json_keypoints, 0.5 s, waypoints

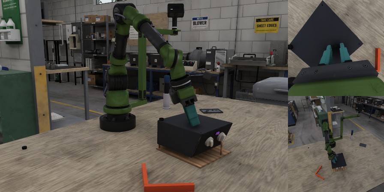R 431 -70 130, 24 24 -94, 71 -71 0, 27. Camera 821 -805 378, -62 76 -20, 77 64 0
{"arm": {"points": [402.1, -99.3, 243.0, 414.0, -53.6, 130.2, 447.5, -87.1, 130.1]}}

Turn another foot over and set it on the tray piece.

{"arm": {"points": [404.1, -93.4, 256.5, 414.3, -50.3, 142.5, 447.8, -83.8, 142.6]}}
